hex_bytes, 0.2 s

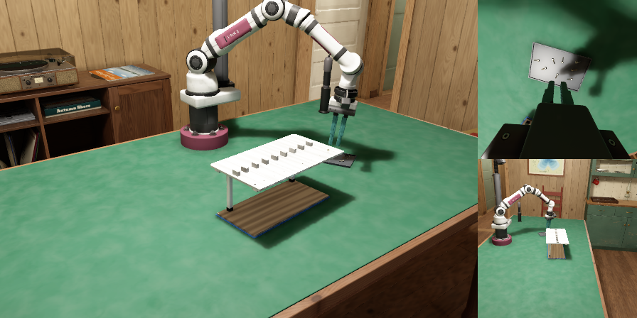R 303 502 1246, -10 99 3, 95 11 -29, 12. Camera 570, 0 41 91, 100 0 0

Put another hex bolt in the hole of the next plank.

90E8268F071391D851D8F
